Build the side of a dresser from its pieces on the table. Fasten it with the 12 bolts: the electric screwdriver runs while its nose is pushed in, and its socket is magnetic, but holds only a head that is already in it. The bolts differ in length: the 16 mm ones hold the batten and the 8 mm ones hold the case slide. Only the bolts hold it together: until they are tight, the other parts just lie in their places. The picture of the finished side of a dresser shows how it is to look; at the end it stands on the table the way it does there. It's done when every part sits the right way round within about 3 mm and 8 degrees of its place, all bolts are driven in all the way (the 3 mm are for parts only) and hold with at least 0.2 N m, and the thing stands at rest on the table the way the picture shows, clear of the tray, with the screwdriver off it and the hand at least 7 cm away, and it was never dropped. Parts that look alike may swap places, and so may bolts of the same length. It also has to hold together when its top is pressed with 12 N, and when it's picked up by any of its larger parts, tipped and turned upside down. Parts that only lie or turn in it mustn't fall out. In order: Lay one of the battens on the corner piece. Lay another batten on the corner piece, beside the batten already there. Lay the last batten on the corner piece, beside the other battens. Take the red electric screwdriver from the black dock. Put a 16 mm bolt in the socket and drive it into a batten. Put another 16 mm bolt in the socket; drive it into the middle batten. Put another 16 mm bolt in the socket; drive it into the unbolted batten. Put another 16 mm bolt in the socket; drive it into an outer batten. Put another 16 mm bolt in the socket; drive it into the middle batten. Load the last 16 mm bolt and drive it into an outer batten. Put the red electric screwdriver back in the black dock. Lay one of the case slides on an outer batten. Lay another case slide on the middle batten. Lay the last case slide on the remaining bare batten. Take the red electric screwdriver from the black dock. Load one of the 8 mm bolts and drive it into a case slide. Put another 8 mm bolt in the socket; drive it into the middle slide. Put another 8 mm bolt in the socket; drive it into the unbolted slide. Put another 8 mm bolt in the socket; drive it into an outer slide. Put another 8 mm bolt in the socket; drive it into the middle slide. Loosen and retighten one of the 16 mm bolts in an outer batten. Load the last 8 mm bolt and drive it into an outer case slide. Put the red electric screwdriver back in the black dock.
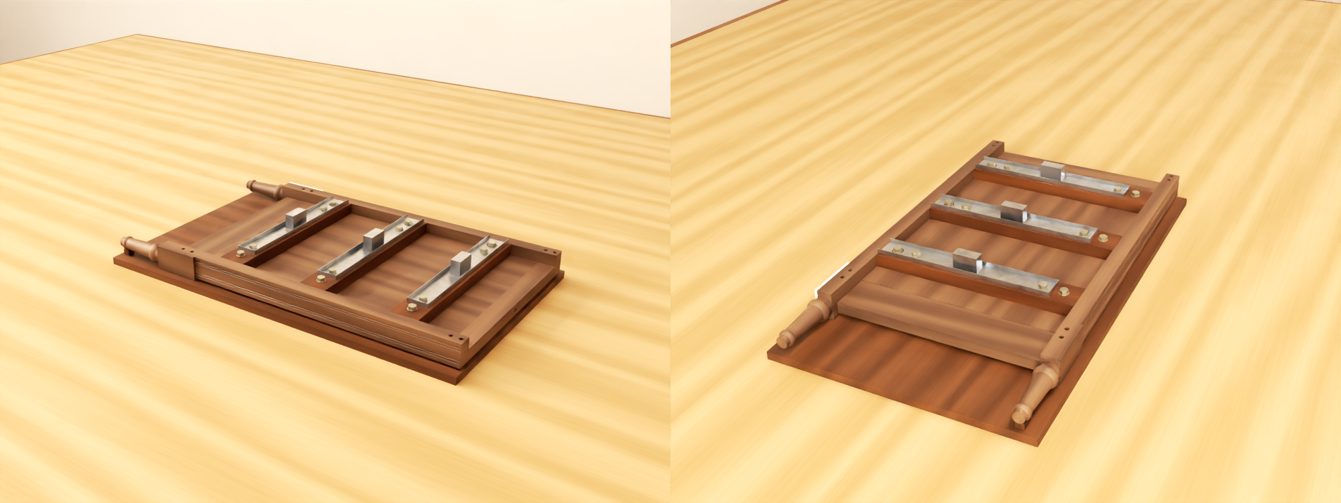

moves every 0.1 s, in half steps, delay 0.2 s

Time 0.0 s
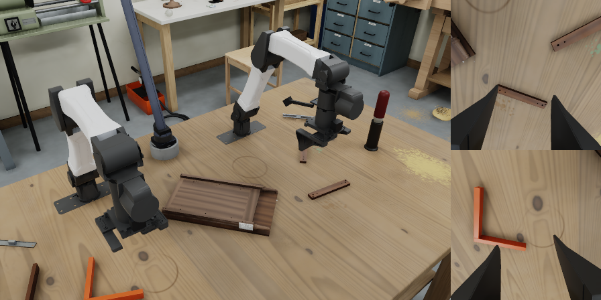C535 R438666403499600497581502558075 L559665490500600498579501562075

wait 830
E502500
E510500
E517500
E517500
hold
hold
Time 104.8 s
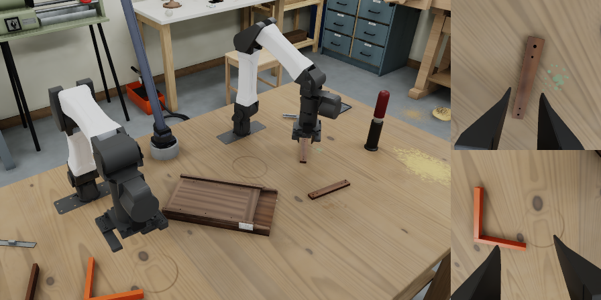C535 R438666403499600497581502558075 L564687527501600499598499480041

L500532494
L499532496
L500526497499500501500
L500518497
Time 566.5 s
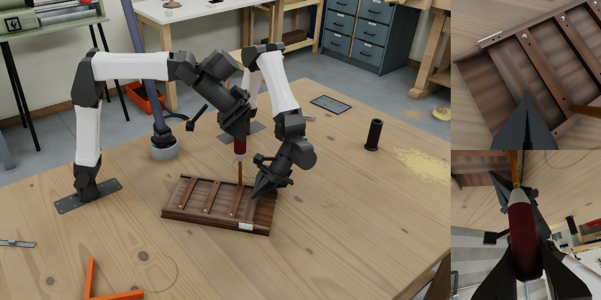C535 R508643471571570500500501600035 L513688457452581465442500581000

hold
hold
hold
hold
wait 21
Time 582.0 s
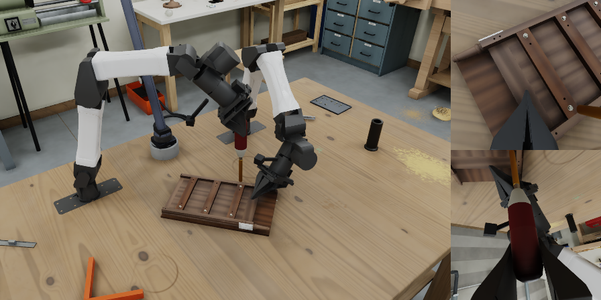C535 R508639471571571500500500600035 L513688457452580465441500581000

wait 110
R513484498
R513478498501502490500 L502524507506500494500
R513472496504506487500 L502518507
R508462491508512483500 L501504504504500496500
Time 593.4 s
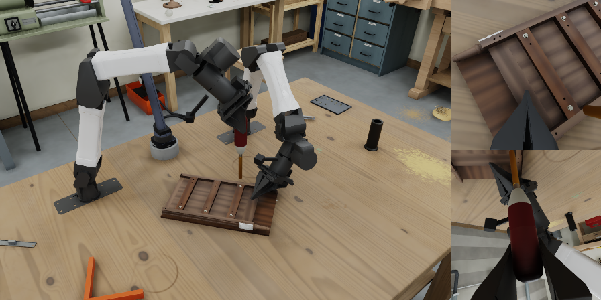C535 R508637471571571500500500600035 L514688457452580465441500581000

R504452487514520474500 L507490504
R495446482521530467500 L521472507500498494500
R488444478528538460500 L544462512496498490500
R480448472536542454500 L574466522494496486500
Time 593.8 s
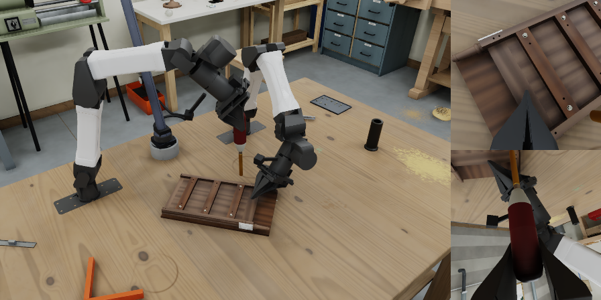C535 R507634470574567499506495600035 L513688457452581466441499581000

R471452469540544450500 L601474534496494485500
R464456471540542447500 L610482545495494482500
R461460474539538448500 L610488554495496482500
R466462478536532451500 L607490565498496482500
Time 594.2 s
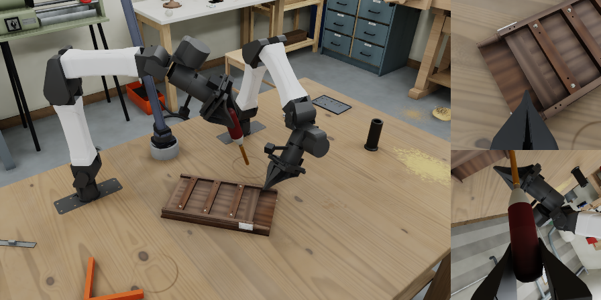C535 R501628465586551490528470591035 L525681461459583462439506579000

R473464482529526456500 L600492572500496483500
R481464488522518463500 L595490578500496483500
R490466493515512470500 L586492581501496484500
R500464497507506476500 L576492585503496486500
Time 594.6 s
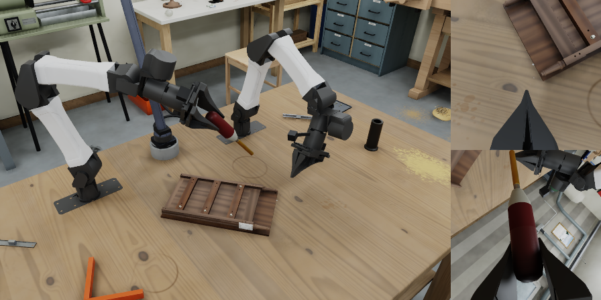C535 R492626461592533480536444574035 L546679472470586459438515577000

L572492589503496486500
L571492588504498484500
L573492582504498484500
L578494578507498484500
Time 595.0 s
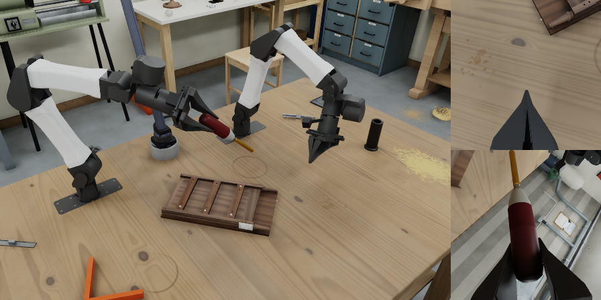C535 R489627460593528477536437569035 L562678488480589459437521575000

L582498577507496484500
L586504578508496483500
L585508582510496484500
L578506587512496484500
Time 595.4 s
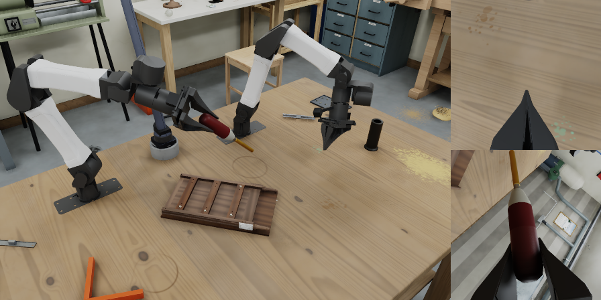C535 R489627460593528477536437569035 L576676503491592462438525574000

L571504594513498487500
L562504599513498487500
L557504605514498488500
L551500611514496491500
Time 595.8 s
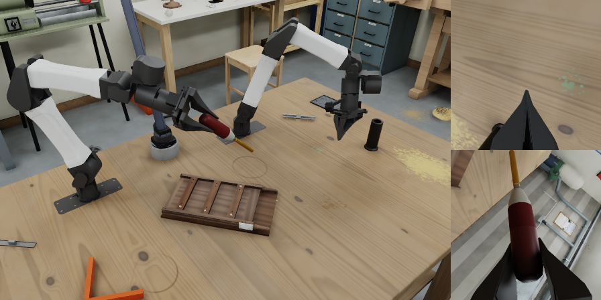C535 R489627460593528477536437569035 L592678519502595468439526575000

L548498614514496491500
L546500614515498493500
L544502612515498496514
L543504611514498497506
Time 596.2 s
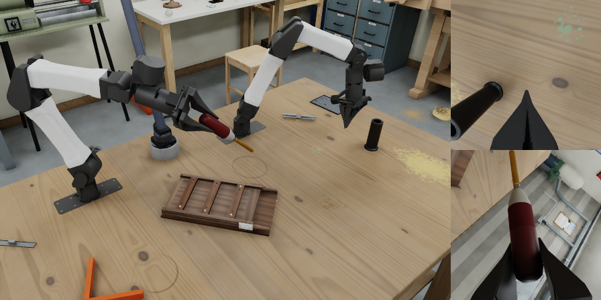C535 R489627460593528477536437569035 L602678540510597477439524575000

L544506612514498497500
L540506611514498500500
L536508610513498501507
L530510613513500501500
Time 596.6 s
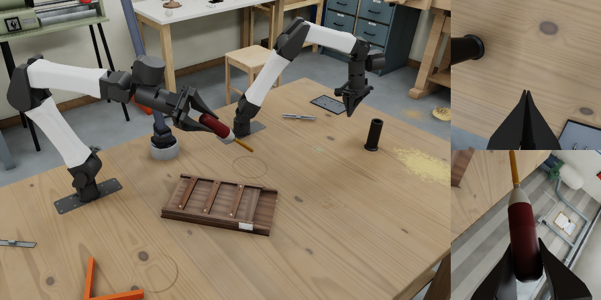C535 R489627460593528477536437569035 L611679561513598486438519576002

L523514617513500501500
L510516621513498504500
L498518620514498505504
L489520615511498505500
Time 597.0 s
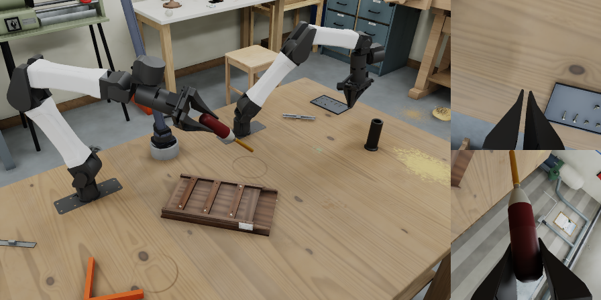C535 R489627460593528477536437569035 L617682582513599495438513577008

L483522604510498507500
L483526581506500508500
L484528557503500508500
L488524533
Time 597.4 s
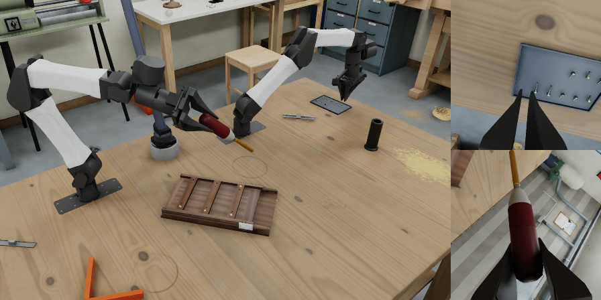C535 R489627460593528477536437569035 L616686604510599503436505577012

L490518516500500503500
L494510506500500503500
hold
hold
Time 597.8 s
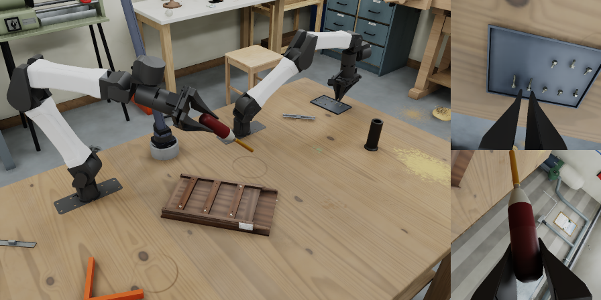C535 R489627460593528477536437569035 L614691612507600504436502577012

hold
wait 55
L496506501
L494512503
L494514503
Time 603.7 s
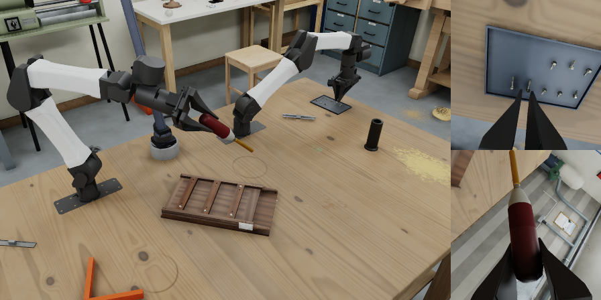C535 R489627460593528477536437569035 L613691612506600504436501577012

L497512503
L500510503
L500508503
hold
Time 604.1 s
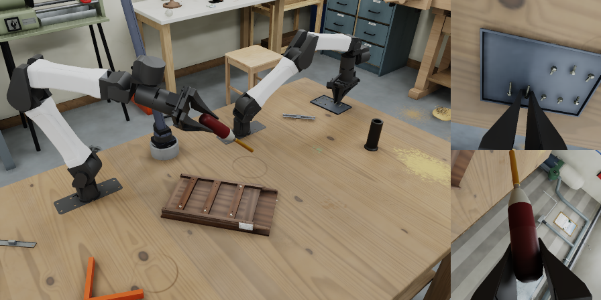C535 R489627460593528477536437569035 L613694611506600503436501577012

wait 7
L501502501
hold
hold
L501502501500500500497
hold
hold
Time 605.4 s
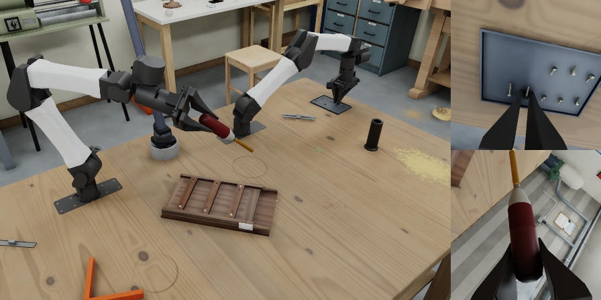C535 R489627460593528477536437569035 L613694611506600503436501577012

L501500501501500499497
hold
L500502503500500500500
hold
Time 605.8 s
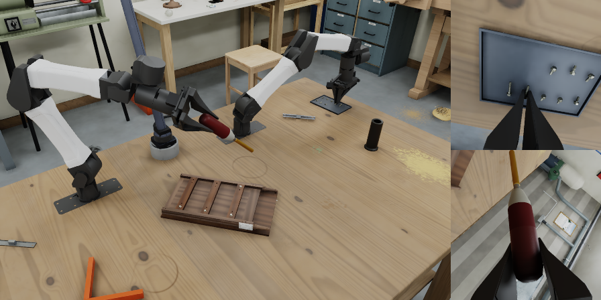C535 R489627460593528477536437569035 L613694612506600504436501577006

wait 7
L500498500
L500492500500502500500
L500488500499520501500
L497486497500546503500
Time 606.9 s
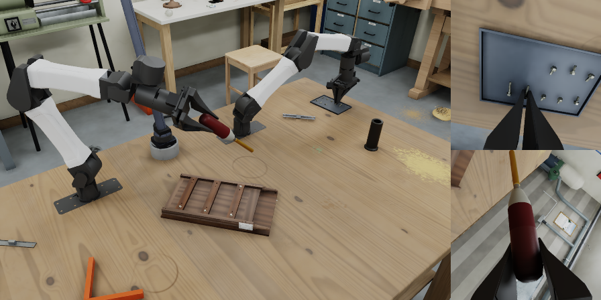C535 R489627460593528477536437569035 L613694612506600504436501577006

L496490496500574503500
L500496494499598504500
L501498496499612504500
L501498499500616503500
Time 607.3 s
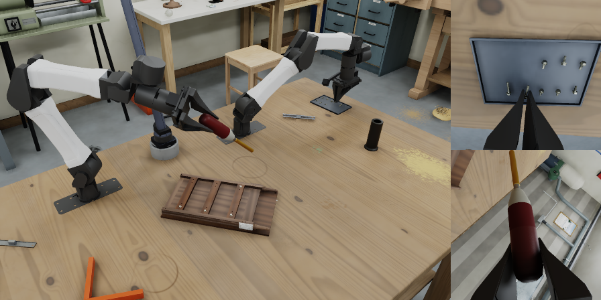C535 R489627460593528477536437569035 L612692612506600502458500591006

L501498496500614503500
L503500494499608501500
L503502494499600501500
L504506493499590501500
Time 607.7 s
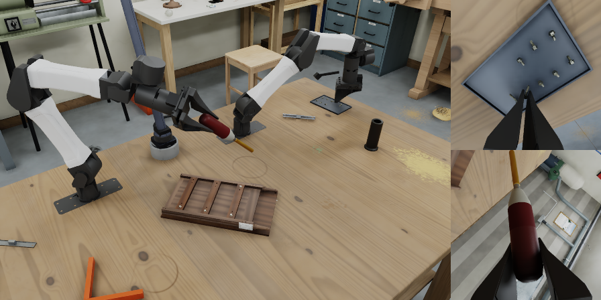C535 R489627460593528477536437569035 L612692611506600498530500595006

L504510496500566503500
L501514499500536500500
L500512500500514500500
hold
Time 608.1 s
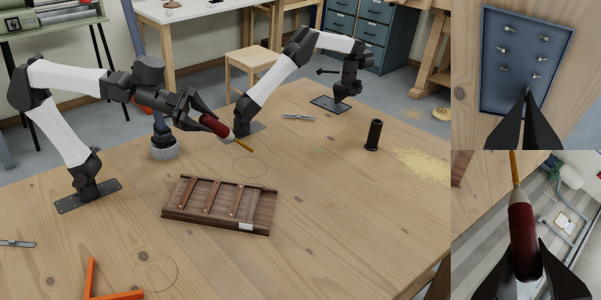C535 R489627460593528477536437569035 L612693610504600495578501563006

hold
L503502500499502499505
hold
hold
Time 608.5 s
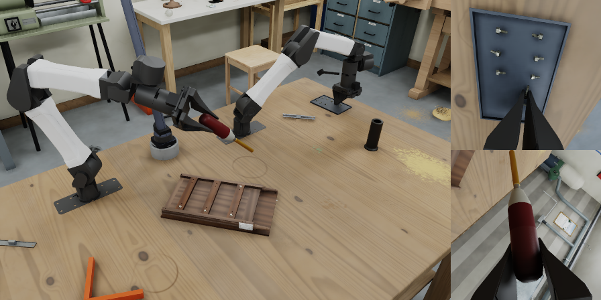C535 R489627460593528477536437569035 L612694610503600495581500558006

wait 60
L504500499
L503496500
L500492500500496500500
L496484496500486500500
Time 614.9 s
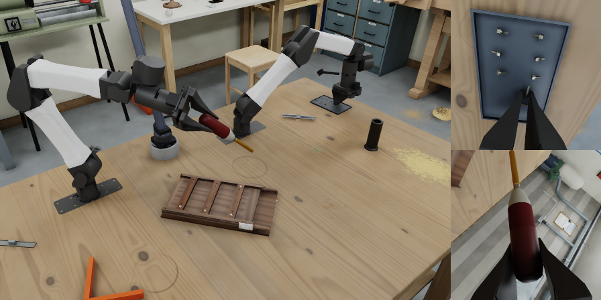C535 R489627460593528477536437569035 L612694610503600494581501558011

L487480499500470500500
L480482497500452500500
L474484495500428503500
L469488492500406503500
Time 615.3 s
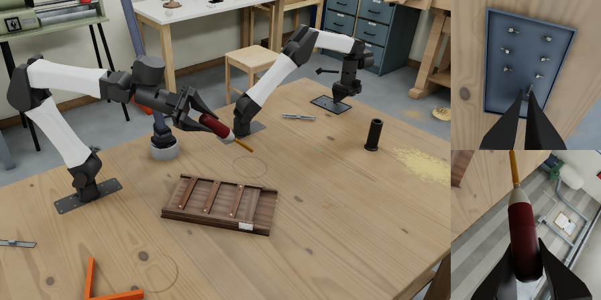C535 R489627460593528477536437569035 L611691609503600495574501568011

L470492491501392501500
L473496488501386501500
L480498483501386501500
L488498483500388500500
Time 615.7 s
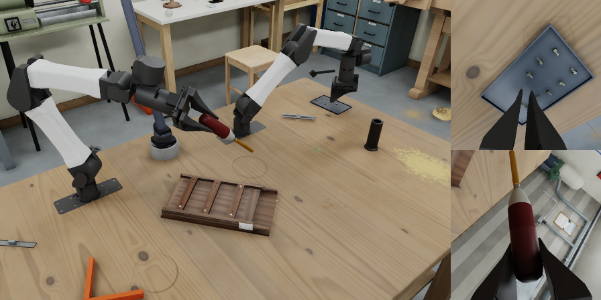C535 R489627460593528477536437569035 L605689608503600496521503598011

L496498485500390500500
L501496487501388501500
L508498491503386500500
L515500496503384500500
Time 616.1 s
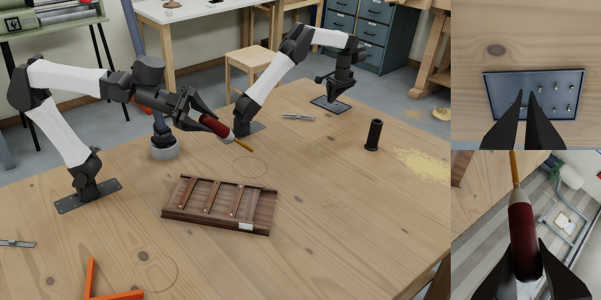C535 R489627460593528477536437569035 L604689605502600497450503586011

L521500501501384499500
L524498510503384497500
L524502518503386497500
L524504527501392499500
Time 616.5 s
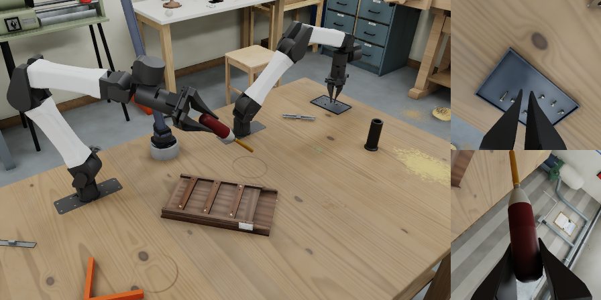C535 R489627460593528477536437569035 L607689604501600499404501527011

L520508528501408499500
L515510525501428499500
L506512517501452499500
L500512511503474500500
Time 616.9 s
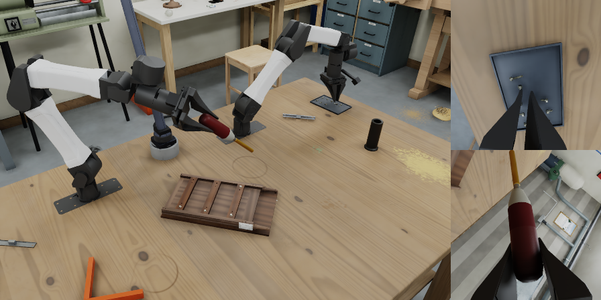C535 R489627460593528477536437569035 L611689608500600500407500462011

L499508507
L500504503500496500500
hold
hold
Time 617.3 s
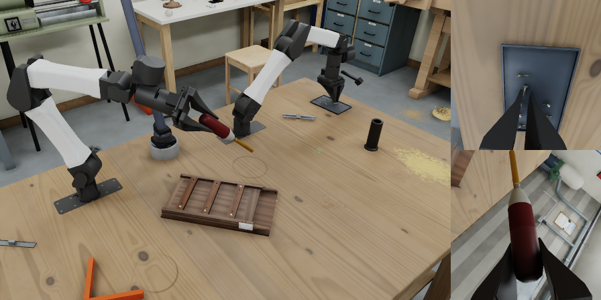C535 R489627460593528477536437569035 L611691610500600500415500448011

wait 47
L500502503
L499506504
L500508506
L501510504
L501510501
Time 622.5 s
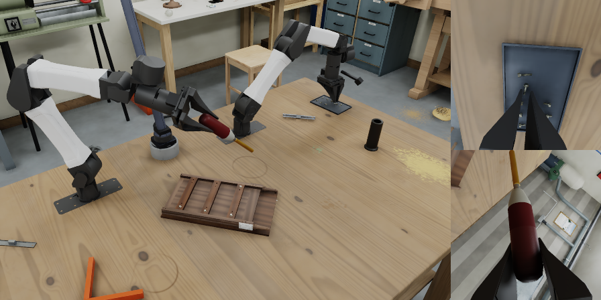C535 R489627460593528477536437569035 L611692611500600500415500447011

L503508500
L500508500
L500506500
hold
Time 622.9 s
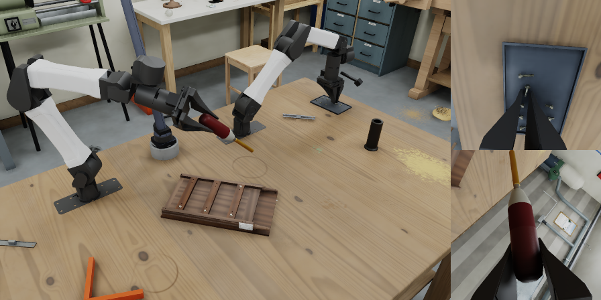C535 R489627460593528477536437569035 L611693611500600500415500447011

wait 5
L500500500
L500498500
L500498500
hold
hold
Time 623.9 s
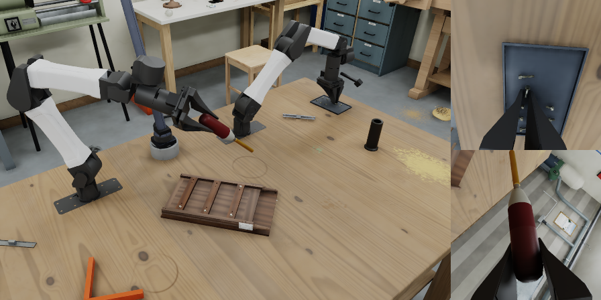C535 R489627460593528477536437569035 L611694611500600500415500447011

L500500500500500500497
hold
L499500499500500500497
hold
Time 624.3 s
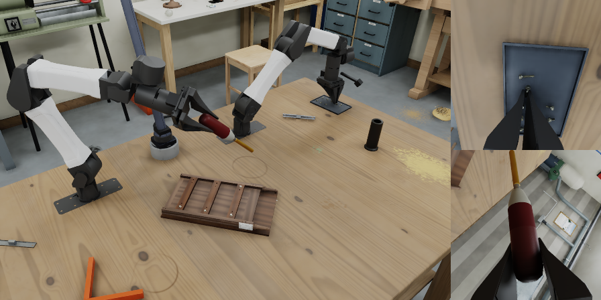C535 R489627460593528477536437569035 L611694611500600500415500447006

L500500500
hold
hold
hold
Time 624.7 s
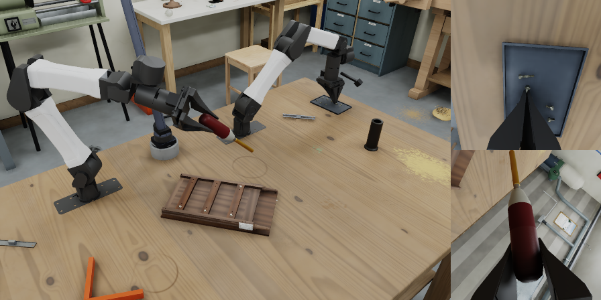C535 R489627460593528477536437569035 L611693611500600500415501447002

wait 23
R516464501503502483500 L500498500
R523468505 L500494500
R536474512504502484500 L501486496
R551484525507504484500 L503474489499502499500
R560496536507506484500 L502462475497506497500
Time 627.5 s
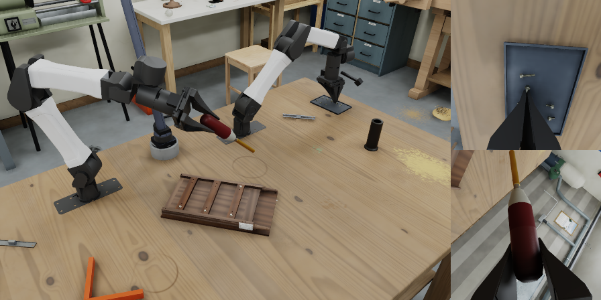C535 R490627460593528476536437568035 L612693611500600500415501447002

R564504543507506484500 L505456452494512494500
R559504543508506483500 L503460428493518493500
R547494535508504483500 L501468407490524490500
R534482522 L495476390487528490500
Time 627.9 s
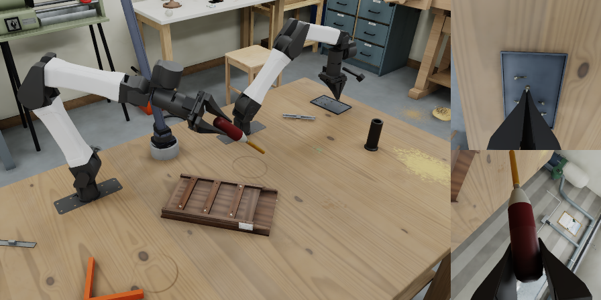C535 R499634467592530475539435566035 L612686606503600498413502451002

R524470512 L488480377486530489500
L481482376486532489500
L477482380486532492500
L471482386486530492500
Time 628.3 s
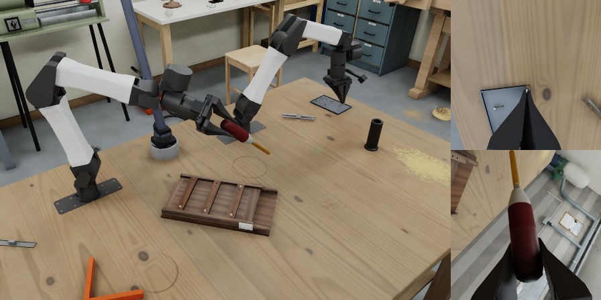C535 R503638471592530474540435564035 L611681584509599489406505467002

L463484386486530492500
L454488389486530492500
L449492392486530492500
L446494398484530493500
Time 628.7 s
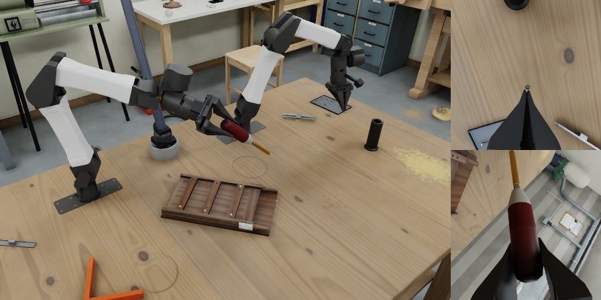C535 R503638471592530474540435564035 L605677562511597478401508486002

L443494400484530493500
L441494400484530493500
L439500399484530493500
L438506398483530495500
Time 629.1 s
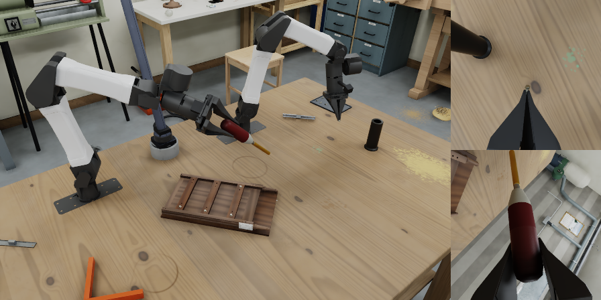C535 R503638471592530474540435564035 L595675542511594467401513505002

L438508398483532495500
L436508399483532495500
L432508403482532496500
L425508408482530499500
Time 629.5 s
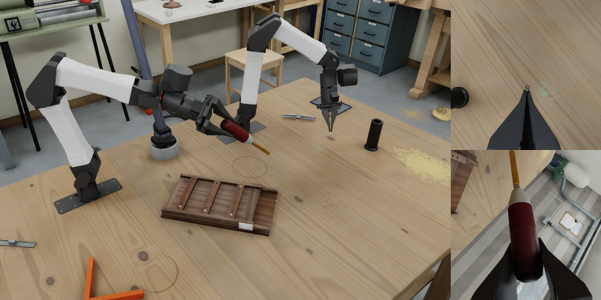C535 R503638471592530474540435564035 L583676523507589455405519523002

L418508415482530499500
L410508421482532499500
L401506429482534502500
L396504438480536503500
